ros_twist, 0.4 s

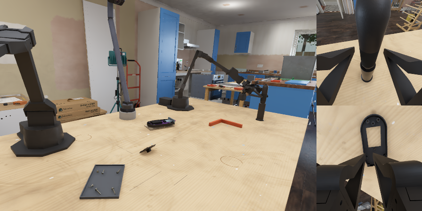R 453 -730 83, 0 -1 -100, 63 77 -1, 14. L 589 608 155, 85 -32 -41, -35 -94 1, 56. Camera 836 -689 337, -64 74 -23, 75 66 4

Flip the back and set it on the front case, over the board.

right_twist: {linear: {x: 0.000, y: 0.000, z: 0.000}, angular: {x: 0.00, y: 0.00, z: 0.00}}
right_gripper: {position: 0.014}
left_twist: {linear: {x: -0.011, y: 0.003, z: 0.000}, angular: {x: 0.01, y: 0.01, z: -0.01}}
left_gripper: {position: 0.056}
